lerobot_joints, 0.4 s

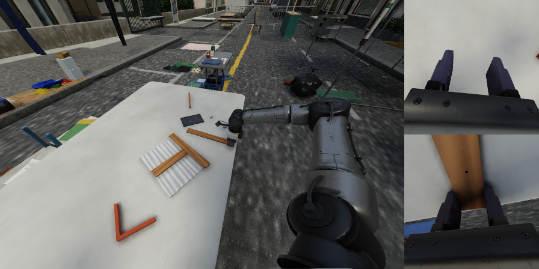R joints 39 95 -63 101 90 -66 -3, 346 -605 14, 0 0 -100, 18 -98 0, 37. L joints 67 74 -48 136 69 -90 57, 437 329 239, 57 0 -82, 0 -100 0, 52. Torso joints 209. Base. Head -57 45. Camera 204 -68 601, 39 -59 -71, -84 -54 0
{"right_j1.pos": 38.9, "right_j2.pos": 95.2, "right_j3.pos": -62.9, "right_j4.pos": 101.1, "right_j5.pos": 89.6, "right_j6.pos": -65.8, "right_j7.pos": -3.3, "right_grip.pos": 40, "left_j1.pos": 66.5, "left_j2.pos": 73.6, "left_j3.pos": -48.1, "left_j4.pos": 136.4, "left_j5.pos": 69.3, "left_j6.pos": -89.7, "left_j7.pos": 57.0, "left_grip.pos": 55, "t1.pos": 209.0, "forward.pos": 0.0, "left.pos": 0.0, "turn_left.pos": 0.0, "pan.pos": -57.0, "tilt.pos": 44.9}

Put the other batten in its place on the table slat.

{"right_j1.pos": 38.8, "right_j2.pos": 95.1, "right_j3.pos": -62.9, "right_j4.pos": 101.0, "right_j5.pos": 89.6, "right_j6.pos": -65.7, "right_j7.pos": -3.4, "right_grip.pos": 54, "left_j1.pos": 66.6, "left_j2.pos": 73.6, "left_j3.pos": -48.1, "left_j4.pos": 136.4, "left_j5.pos": 69.4, "left_j6.pos": -89.7, "left_j7.pos": 57.0, "left_grip.pos": 55, "t1.pos": 208.9, "forward.pos": 0.1, "left.pos": 0.0, "turn_left.pos": 0.0, "pan.pos": -56.9, "tilt.pos": 45.0}
